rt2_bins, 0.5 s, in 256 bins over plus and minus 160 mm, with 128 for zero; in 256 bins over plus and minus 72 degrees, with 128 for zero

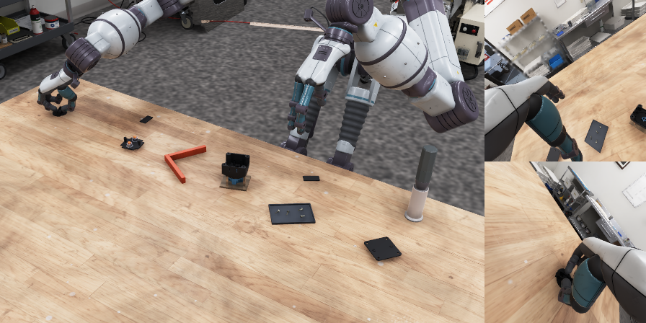R 664 -702 769, -18 -10 -98, 43 -90 1, 4, tips 24 41 133, 27 76 135, 9 54 93. L 697 218 1066, 0 0 -100, -100 0 0, 119, tips 21 14 152, 30 -130 154, 6 -130 154. Base. Camera 1772 676 1699, -71 -42 -56, -52 85 3

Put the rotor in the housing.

0 129 128 127 128 128 128 248 128 128 128 128 128 128 128 128 128 128 128 128 128 128 128 0 128 128 128 128 128 128 128 128 128 128 128 128
